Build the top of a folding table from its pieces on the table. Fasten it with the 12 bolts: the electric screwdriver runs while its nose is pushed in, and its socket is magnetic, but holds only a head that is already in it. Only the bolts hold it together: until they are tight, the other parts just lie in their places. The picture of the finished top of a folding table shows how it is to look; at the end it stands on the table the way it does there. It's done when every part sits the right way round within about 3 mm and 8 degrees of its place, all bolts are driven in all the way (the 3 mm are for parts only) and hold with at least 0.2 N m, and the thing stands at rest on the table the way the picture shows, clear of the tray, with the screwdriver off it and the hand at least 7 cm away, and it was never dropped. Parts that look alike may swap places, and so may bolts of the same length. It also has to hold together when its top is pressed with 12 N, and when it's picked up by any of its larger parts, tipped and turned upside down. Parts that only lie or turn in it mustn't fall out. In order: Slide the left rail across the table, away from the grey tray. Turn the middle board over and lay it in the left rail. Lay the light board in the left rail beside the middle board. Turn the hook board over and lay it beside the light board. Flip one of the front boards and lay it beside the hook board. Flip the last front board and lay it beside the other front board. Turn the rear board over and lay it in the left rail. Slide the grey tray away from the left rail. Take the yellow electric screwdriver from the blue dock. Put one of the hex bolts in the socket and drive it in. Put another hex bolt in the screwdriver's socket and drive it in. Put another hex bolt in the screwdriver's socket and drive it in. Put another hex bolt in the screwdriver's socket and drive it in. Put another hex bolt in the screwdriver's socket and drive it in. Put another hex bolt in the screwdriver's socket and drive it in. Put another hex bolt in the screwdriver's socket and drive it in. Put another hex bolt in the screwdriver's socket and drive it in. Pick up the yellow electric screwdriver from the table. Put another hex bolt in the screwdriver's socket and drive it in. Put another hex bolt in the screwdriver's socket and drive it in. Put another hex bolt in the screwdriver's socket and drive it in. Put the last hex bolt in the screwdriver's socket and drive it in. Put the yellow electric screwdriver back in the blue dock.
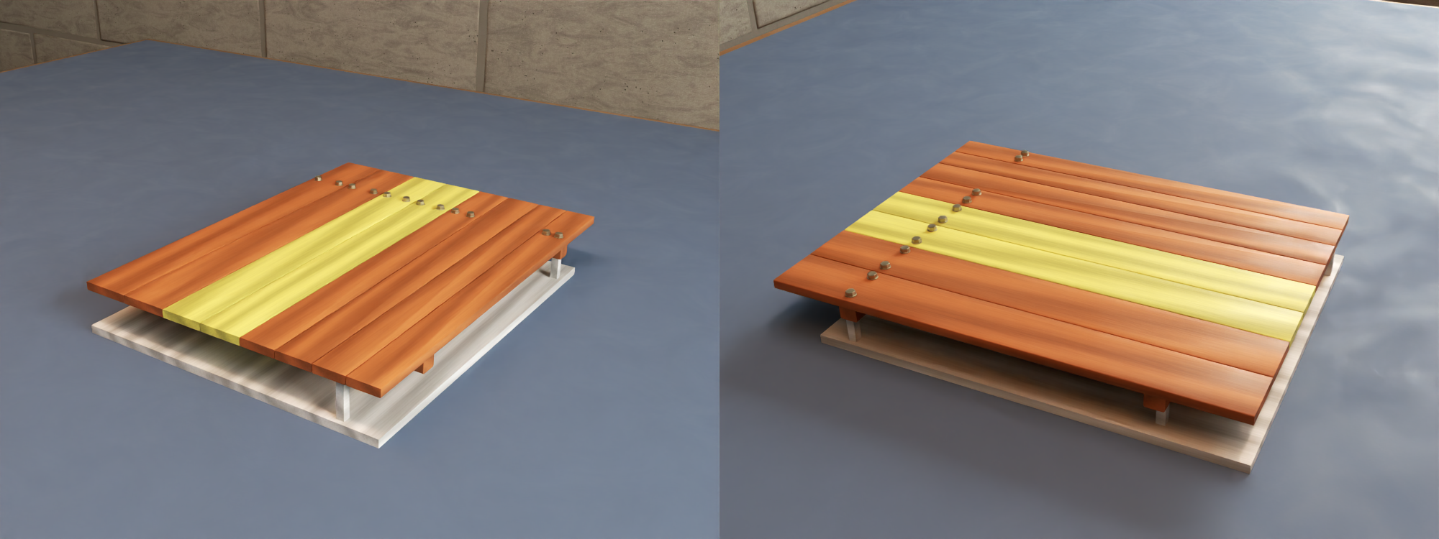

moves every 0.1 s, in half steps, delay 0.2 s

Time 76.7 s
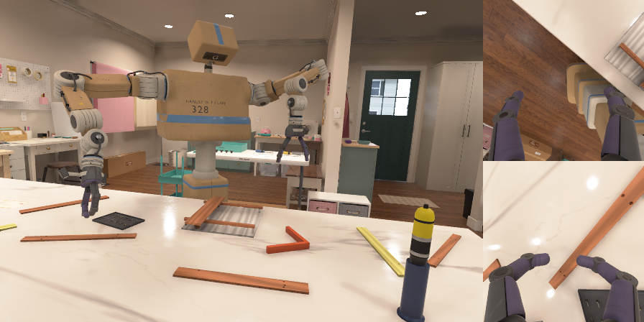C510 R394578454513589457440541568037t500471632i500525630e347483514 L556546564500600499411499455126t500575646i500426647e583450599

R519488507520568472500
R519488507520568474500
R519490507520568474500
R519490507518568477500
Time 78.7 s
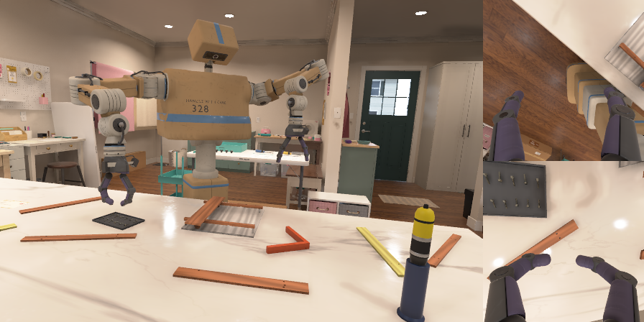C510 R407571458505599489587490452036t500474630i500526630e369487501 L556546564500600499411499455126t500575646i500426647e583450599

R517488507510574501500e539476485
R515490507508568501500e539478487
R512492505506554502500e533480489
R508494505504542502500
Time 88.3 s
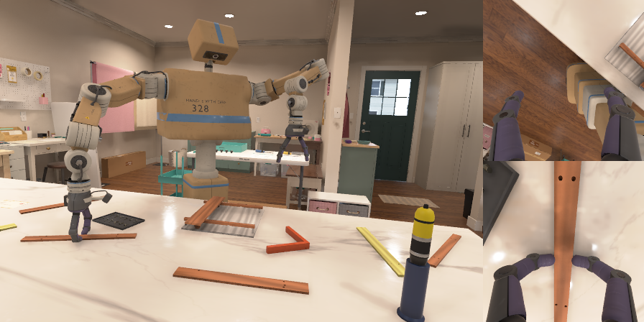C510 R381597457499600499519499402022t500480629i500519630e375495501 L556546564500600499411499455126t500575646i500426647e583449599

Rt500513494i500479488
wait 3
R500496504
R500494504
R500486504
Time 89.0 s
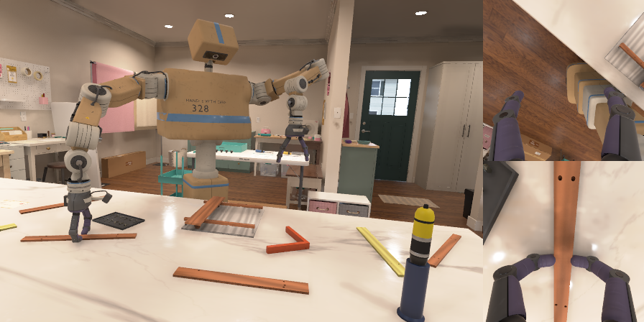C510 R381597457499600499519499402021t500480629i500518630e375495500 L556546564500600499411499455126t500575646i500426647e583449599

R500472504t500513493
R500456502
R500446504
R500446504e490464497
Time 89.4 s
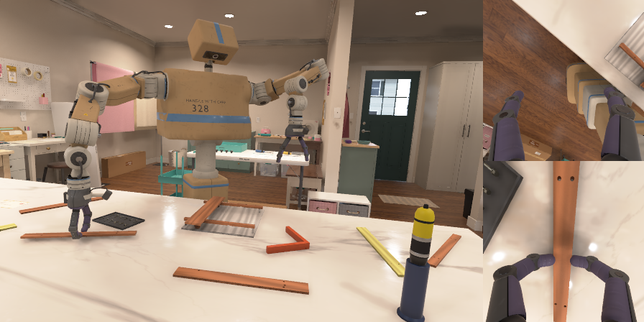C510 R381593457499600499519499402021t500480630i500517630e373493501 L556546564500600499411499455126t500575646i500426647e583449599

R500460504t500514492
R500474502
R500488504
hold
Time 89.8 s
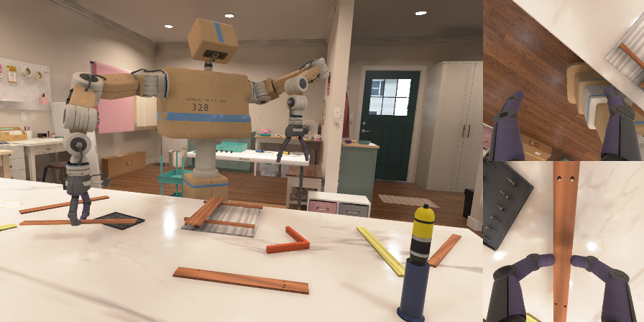C510 R381584457499600499519499402021t500480630i500517630e369486501 L556546564500600499411500455126t500575646i500426647e583449598

hold
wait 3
Ri500479489
hold
hold
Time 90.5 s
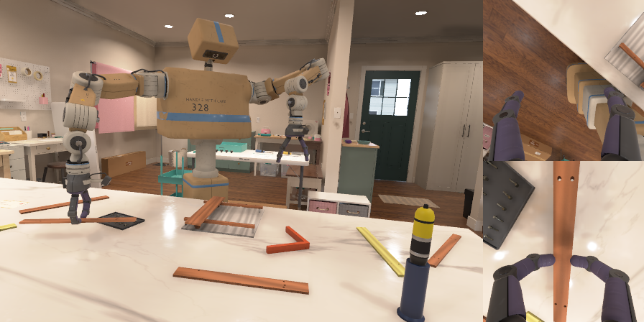C510 R381584457499600499519499402021t500480630i500517630e369485501 L556546564500600499411499455126t500575646i500426647e583449599

Ri500479488
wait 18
R506492506500496500500
R517486511500490500500
R534478520500482500500
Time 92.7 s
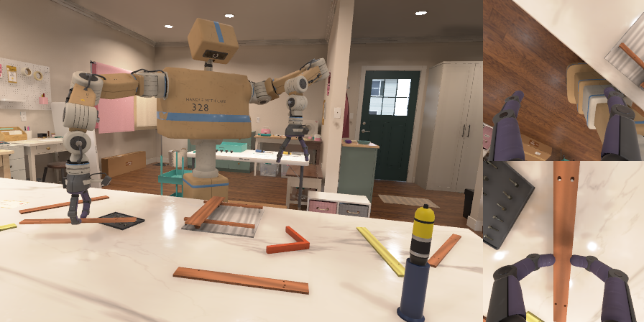C510 R381584457499600499519499402021t500480630i500517631e369485501 L556546564500600499411499455126t500575646i500426647e583449599

R550470530500472500500
R567460537500460500500
R580450544502452500500
R586446546502450500500
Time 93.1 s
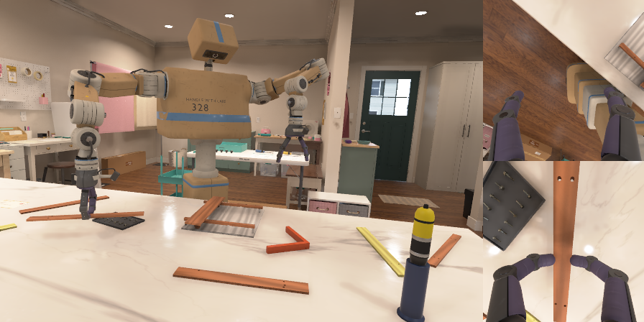C510 R387580460500600498531499405021t500480630i500517631e367483501 L556546564500600499411499455126t500575646i500426647e583449598

R590444547502448500500e531468486
R590446549500446500500
R588446550502446500500e551458484
R588446548502448500500
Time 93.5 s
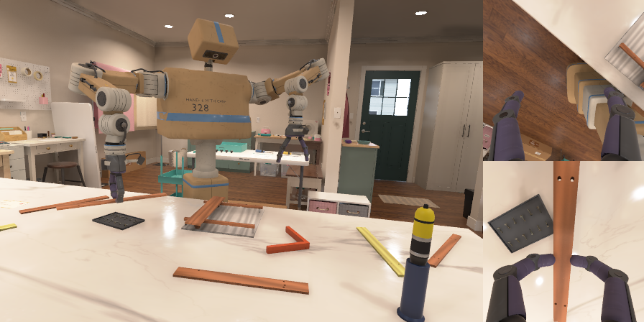C510 R405570469500600498564499423021t500480630i500517631e370477499 L556546564500600499411499455126t500575646i500426647e582449599

R590446547502446500500e569448487
R590448549502446500500
R590446549502446500500e578454494
R588448550502448500500e580448502
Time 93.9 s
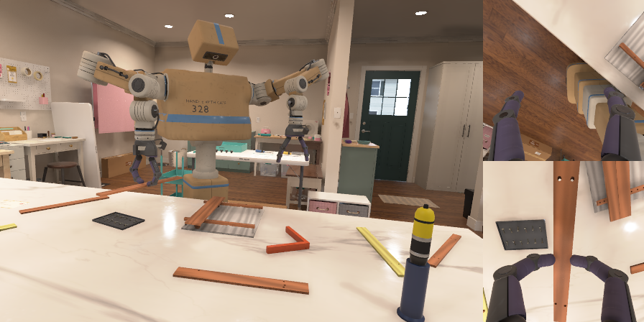C510 R424559478501600498589499454020t500480630i500517631e381468497 L556546564500600499411499455126t500575646i500426647e582450599

R588448548500448500500
R584448548500448500500
R588444548502446498500
R584448546502448500500e580462522
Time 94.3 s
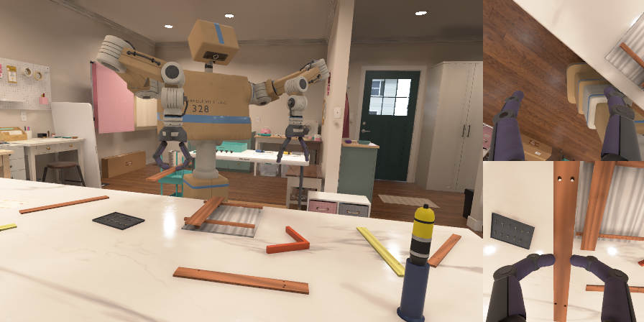C510 R444548487500600499600500492020t500480630i500517631e397457497 L556546564500600499411499455126t500575646i500426647e582450599

R582452544502450500500
R571458539500458500500
R555466532500468500500
R536476521500478498500
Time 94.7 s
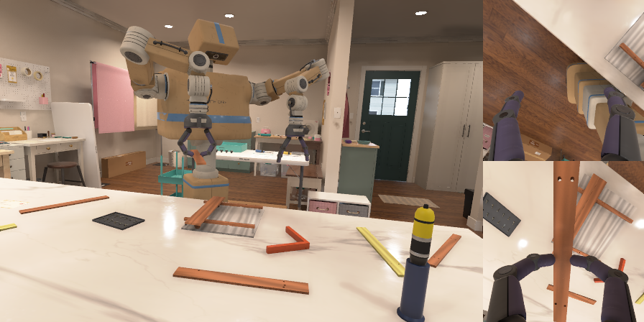C510 R463537496501600500595499530020t500480630i500517631e414449502 L556546564500600499411499455126t500575646i500426647e582449599

R517486511502488498500
hold
R498496500
hold
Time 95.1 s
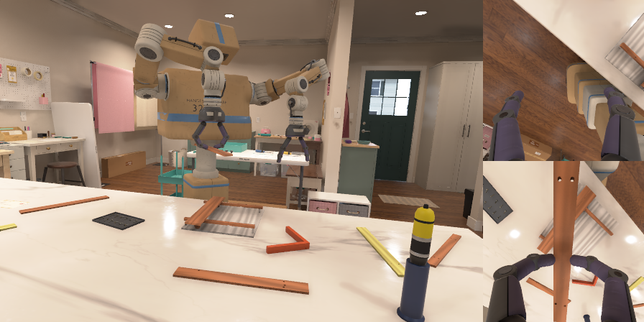C510 R473532501501600500588499547020t500480630i500517631e421446506 L556546564500600499411499455126t500575646i500426647e582449599

hold
hold
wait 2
B503505491
B509513475
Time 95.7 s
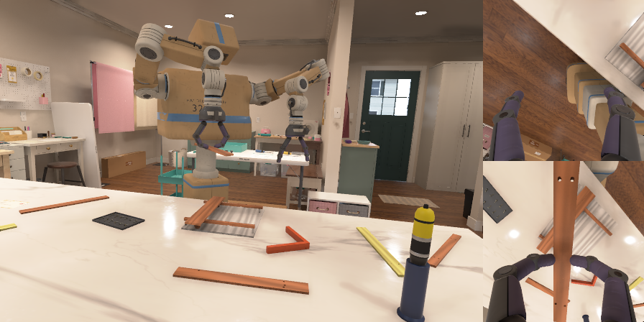C510 R473532501501600501588499547020t500480630i500517631e421446506 L556546564500600499411499455126t500575646i500426647e583449599

B515522458
B520529445
B523533439
B524534437
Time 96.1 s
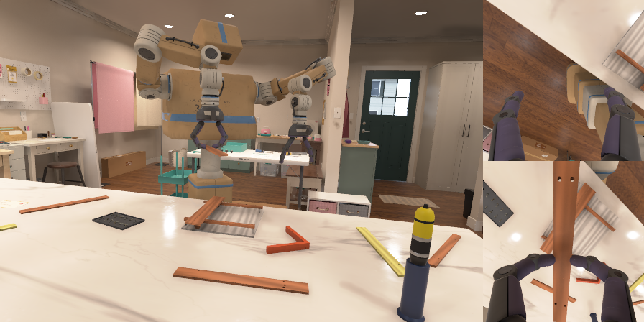C510 R471532498501600501592499539020t500480630i500517631e421446507 L560546554500600499407499463126t500575646i500426647e588449589

B520529445
B516523457
B510514474
B504508486
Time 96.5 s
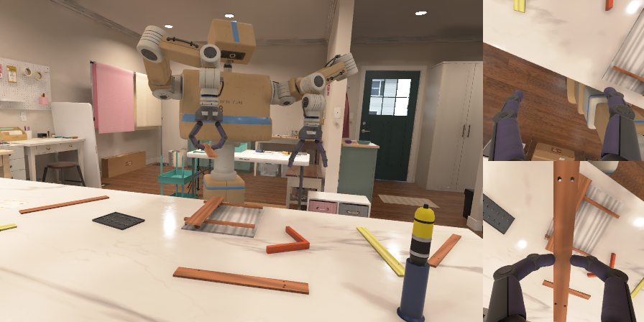C510 R470532494501600500597499522020t500480630i500517631e421446512 L566546534499600499402499480126t500575646i500426647e600449563

B503510483
B506520468
B509530453
B512536442
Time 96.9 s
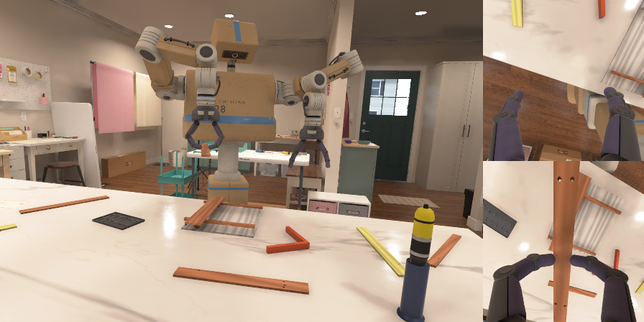C510 R467532494502600500599499516020t500480630i500517631e420446514 L566545528500600499401500486126t500575646i500426647e603449554

B513538438
B512537440
B510531448
B507522464
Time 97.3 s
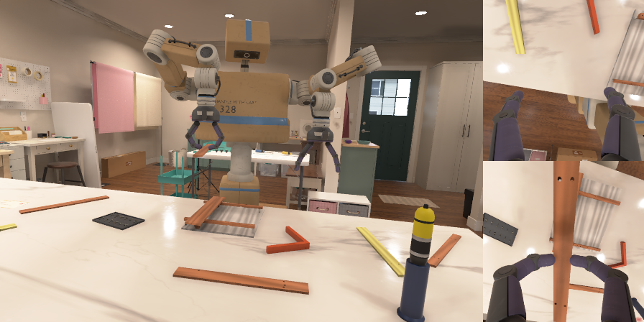C510 R467532495501600500600499499020t500480630i500517631e423446522 L570546511499600499400499503126t500575646i500426647e609449532

B503512481
B501508488
B500514478
B500526461
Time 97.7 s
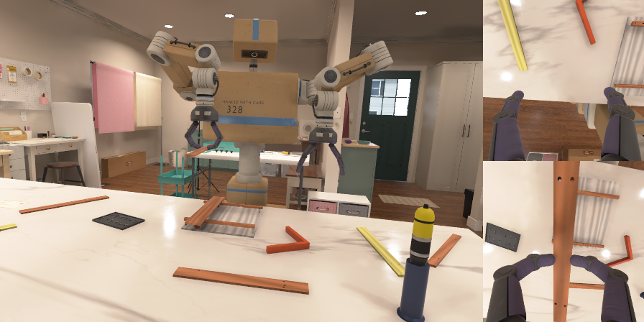C510 R466532496501600500599499490020t500480630i500517631e425446528 L570546502499600499401499512126t500575646i500426647e611449517

B501535447
B501540439
B501541437
B501536444
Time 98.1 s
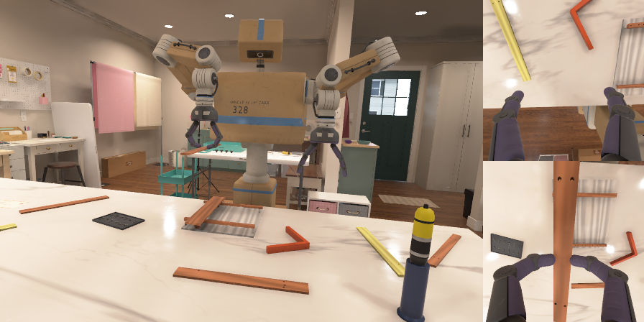C510 R465532500501600500597499477020t500480630i500517631e429446536 L570546494499600499403499525126t500575646i500426647e613449505

B501529454
B500518472
hold
hold
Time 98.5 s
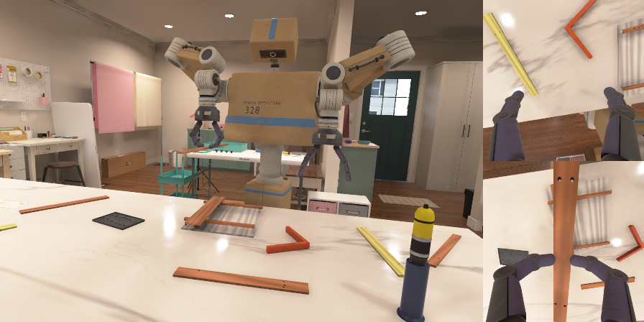C510 R466532505501600500593499463020t500480630i500517631e436446547 L569546483499600500408499539126t500575646i500426647e612449486

hold
hold
hold
hold
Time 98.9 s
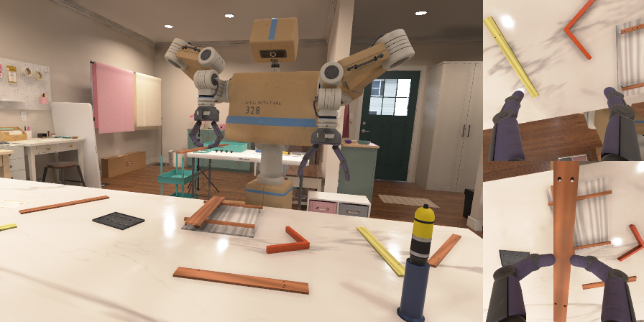C510 R466532506501600500593499462020t500480630i500517631e437446548 L568546482499600499408499540126t500575646i500426647e612449484

hold
hold
hold
hold
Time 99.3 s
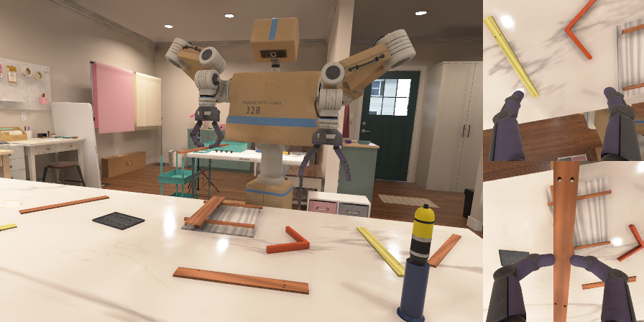C510 R466532505501600500593499462020t500480630i500517631e437446548 L568546482499600500408499540126t500575646i500426647e612449484

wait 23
L496496502502496502500
L490496503504488504500
Re506494500 L482494503511478507500t500488500i500512500
L472492504517466513500
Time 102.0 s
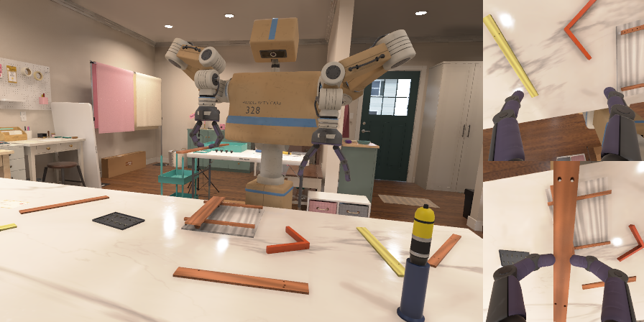C510 R466532505501600500593499462020t500480630i500517631e437446548 L568546482498600501407498538126t500575646i500426647e612449484

L464490503523452514500t500489500i500511500
L456488501529442516500t500493499i500510499
L450488502535438517500t500494500i500511500
L450488502537438515500t500495500i500511500
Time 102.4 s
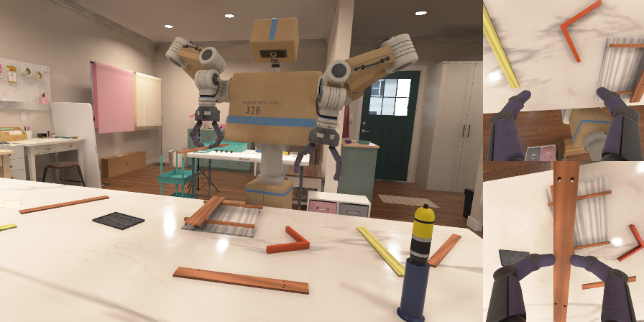C510 R466532505501600500593499462020t500480630i500517631e438445548 L561544483487598512401486508106t500562646i500439647e614452484

L450488504539438513500t500494500i500512500
L450488506541440511500t500493500i500512496
L450488504545442509500t500492500i500512492
L450486504547444507500t500492500i500513485
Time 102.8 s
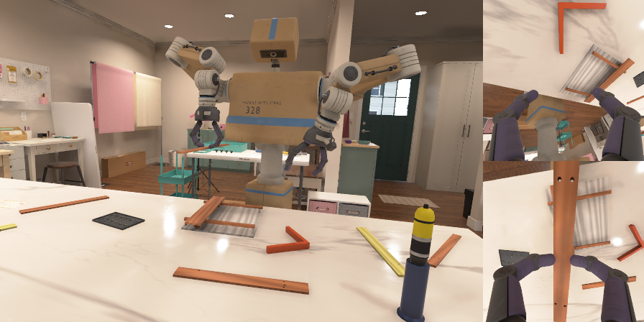C510 R466532505501600500593499462020t500480630i500517631e438445548 L548541484467590529411481459085t500554646i500453647e617459482

L448488504551444506500t500492497i500511487
L448488504552448504500t500492494i500510492
L448488504554450502500t500492491i500509497
L446490504556452502500t500489488i500506500
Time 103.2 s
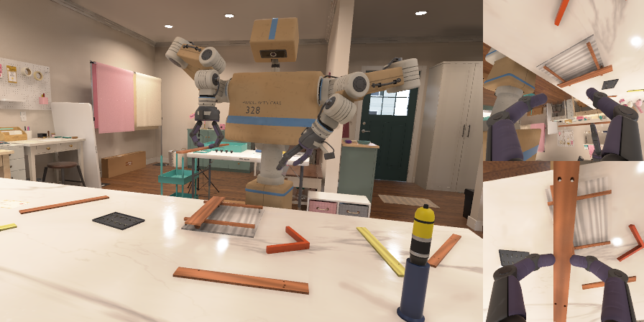C510 R466532505501600500593499462020t500480630i500517631e437445548 L537538484451578540433497426061t500545646i500468633e618468481

L446490504558452500500t500489490i500504500
L448490506560456500500t500491493i500502500
L446488506564458499500t500494497
L444488506564462499500t500495499
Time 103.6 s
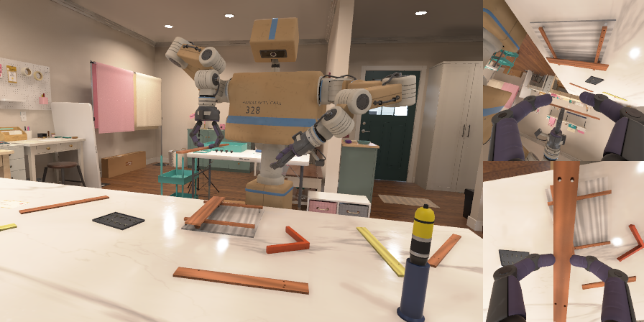C510 R466532505501600500593499462020t500480630i500517631e437445548 L524535483433556549467536413038t500530632i500476631e617480481

L444488506566466497500t500506503i500503499
L444488506566468497500t500497500i500501500e479560510
L442488508568470497500
L440488508570472497500i500499500
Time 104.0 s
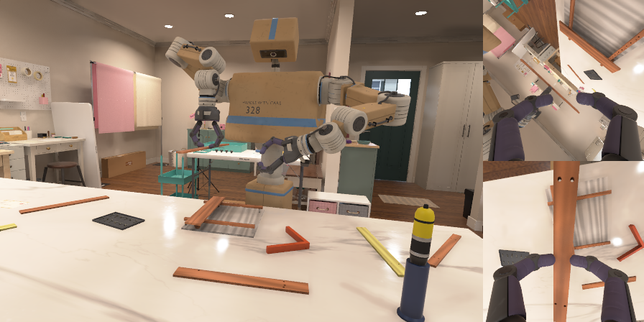C510 R466532505501600500593499462020t500480630i500517631e437445548 L513533482422536551487571430033t500527631i500477631e614493482

L436488509568476497500
L433490513562480499500
L425492520548484498500
L420492528534490499500
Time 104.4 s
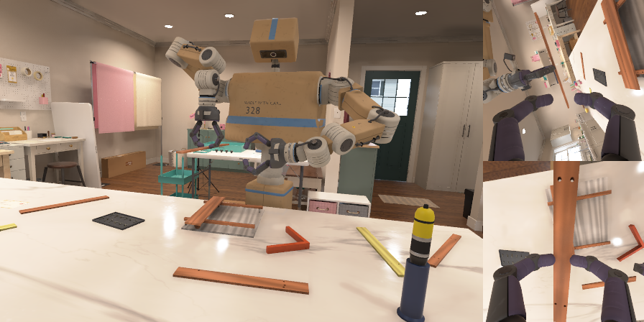C510 R466532505501600500593499462020t500480630i500517631e438445548 L498531481412510546500597478030t500523630i500477631e609506485

L420492532520494500500
L424496536
L442496530
L462498523
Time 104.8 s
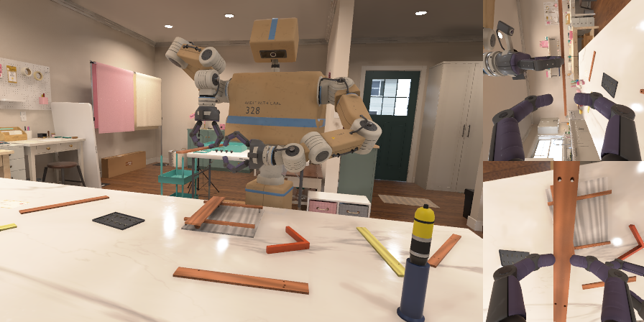C510 R466532505501600500593499462020t500480630i500517631e438445548 L482530485409500542500600501030t500523630i500477631e597515489

L479498514
hold
hold
hold
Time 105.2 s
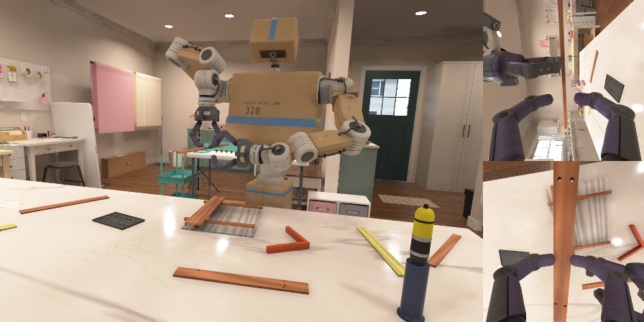C510 R466532505501600500593499462020t500480630i500517631e438445548 L474530489409500542500600500030t500523630i500477631e589517491

hold
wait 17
L496496504
L490496507
L479498512
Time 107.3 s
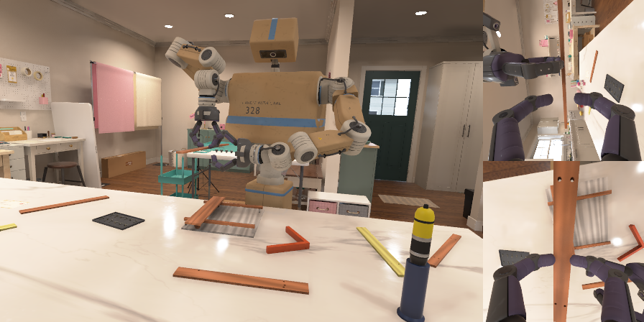C510 R466532505501600500593499462020t500480630i500517631e438445548 L474530489409500541500600500030t500523630i500477631e589517491

L467500518
L461500521
L458498523
L463498521
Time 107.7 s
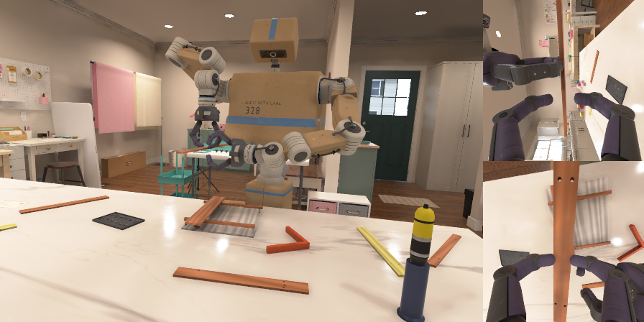C510 R466532505501600500593499462020t500480630i500517631e438445548 L469530492409500542500600500030t500523630i500477631e585517492

L475498516
L487498509
hold
hold
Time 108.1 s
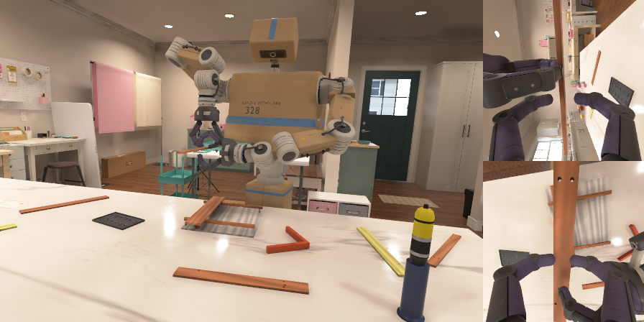C510 R466532505501600500593499462020t500480630i500517631e438445548 L461531495409500542500600500030t500523630i500477631e578517493

Lt500497500i500505500
L500496504
Lt500497500i500505500
Lt500497500i500505500
Lt500497500i500505500
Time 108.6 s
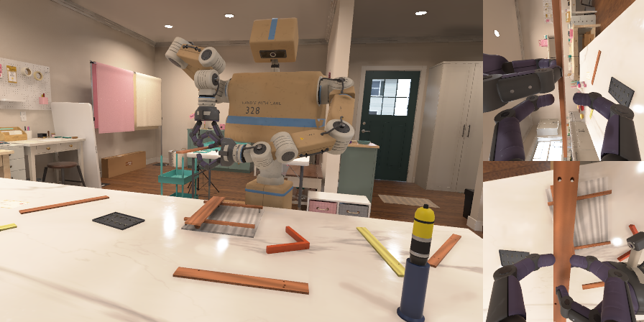C510 R466532505501600500593499462020t500480630i500517631e438445548 L461531495409500541501600500025t500521630i500480631e577517494

Lt500497500i500505500
Lt500496500i500505500
Lt500496500i500505500
Lt500496500i500505500
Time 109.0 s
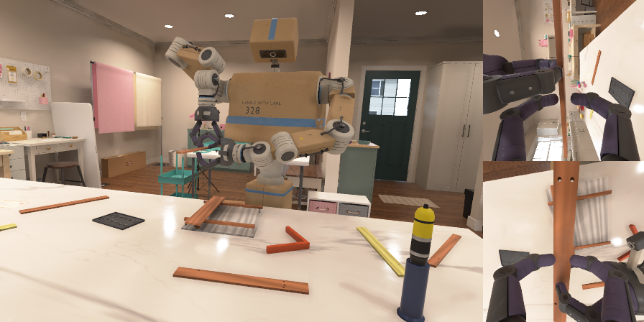C510 R466532505501600500593499462020t500480630i500517631e438445548 L461531495409500541500600500016t500518630i500486631e577517494

Lt500496500i500505500
Lt500496500i500501500
R500498502498500502500 Lt500496500i500499500
Lt500498500
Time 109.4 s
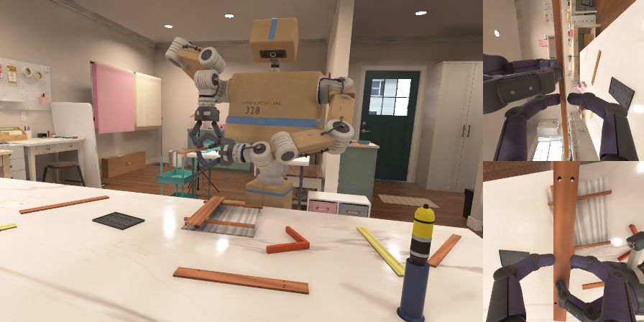C510 R466532505501600500593499462020t500480630i500517631e438445548 L461531495409500541500600500007t500514630i500490631e577517494

R502496504 Lt500497497i500510495
Lt500492494i500518489
Lt500489491i500523484
R500498502 Li500520486
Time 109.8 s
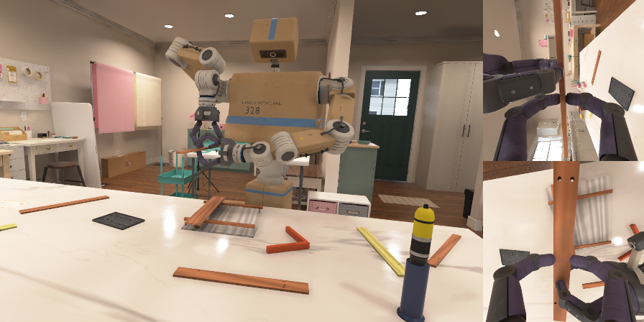C510 R466532505500600499593499462020t500480630i500517631e438445548 L461531495409500541501600500003t500510630i500490631e577517494

Lt500488492i500521486
hold
hold
L502498502
Lt500487491
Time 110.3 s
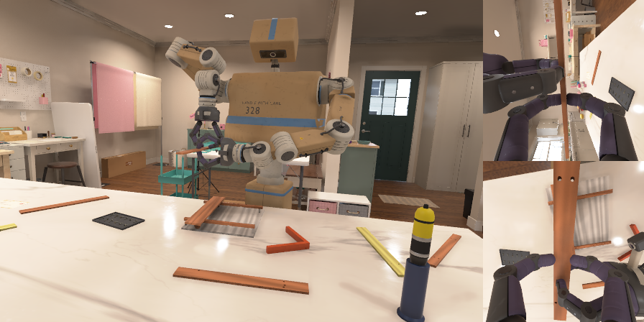C510 R466532505500600499593499462020t500480630i500517631e438445548 L461531495409500541501600500000t500510630i500493630e577517494

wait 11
Ri500479487
hold
Rt500510494i500484491
Rt500504498i500494497
Rt500499500i500501500
Rt500497500i500503500
Rt500494500i500506500
Rt500493500i500509500
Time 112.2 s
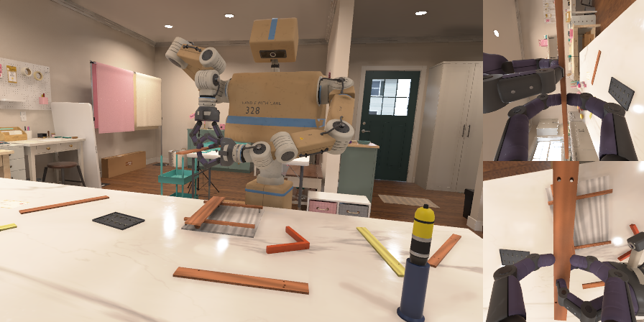C510 R466532505500600499593499462021t500480630i500517631e438445548 L461531495409500541501600500000t500510630i500493630e577517494

Rt500496500
hold
hold
hold
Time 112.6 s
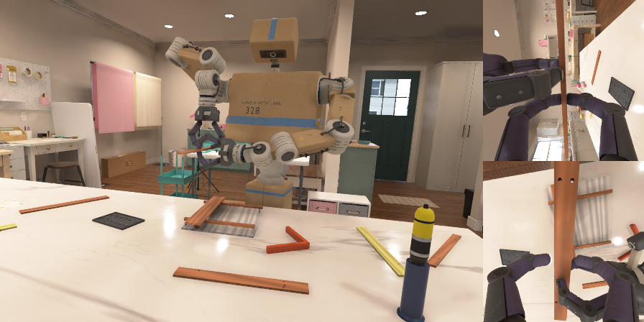C510 R466532505500600499593499462036t500473630i500525631e438445548 L461531495409500541501600500000t500510630i500493630e577517494

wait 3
R500492504
R498484504
R488476507
R475472512
R453470520e476472530
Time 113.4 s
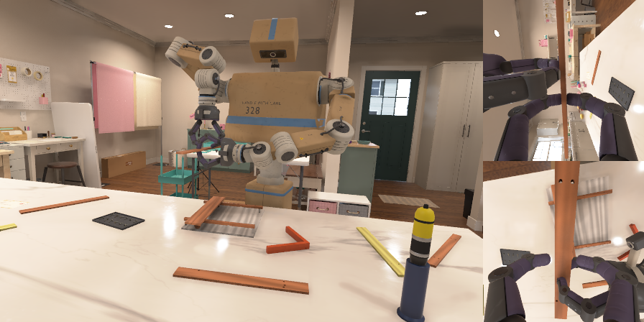C510 R466532506500600499593499462037t500473630i500526631e437444549 L461531495409500541500600500000t500510630i500493630e577517494

R434470527
R418474530e457478547
R412480531500498500500
R416482530500490500500 L502496502496500500500
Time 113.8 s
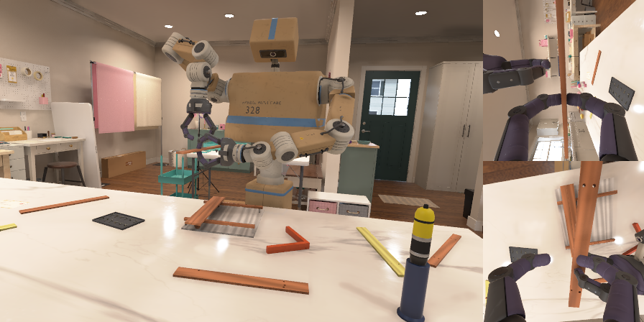C510 R456525509500600499593499462037t500473630i500526631e431439555 L461531495409500541500600500000t500510630i500493630e577517494

R428484527500478500500 L502496506490500505500
R446488522500456502500 L507496512475500512500
R465492515500436502500 L511496517457500519500
R486494507500418502500 L514496523436500529500
